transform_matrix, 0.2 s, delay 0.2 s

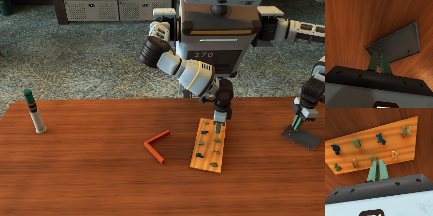R 470 -22 58, 0 0 -100, -97 26 0, 6. L 431 343 38, 1 -9 -100, 100 10 0, 11. Base. Camera 1353 -278 893, -78 1 -63, 2 100 0
right matrix: -0.258 -0.966 0.002 0.470 -0.966 0.258 0.003 -0.022 -0.003 -0.001 -1.000 0.058; gripper: 0.006
left matrix: -0.097 0.995 0.013 0.431 0.991 0.097 -0.090 0.343 -0.091 0.004 -0.996 0.038; gripper: 0.011
base: 0.000 0.000 0.000

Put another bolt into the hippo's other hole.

right matrix: -0.258 -0.966 0.002 0.480 -0.966 0.258 0.003 -0.022 -0.004 -0.001 -1.000 0.050; gripper: 0.000
left matrix: -0.115 0.993 0.006 0.431 0.989 0.115 -0.090 0.341 -0.090 -0.004 -0.996 0.027
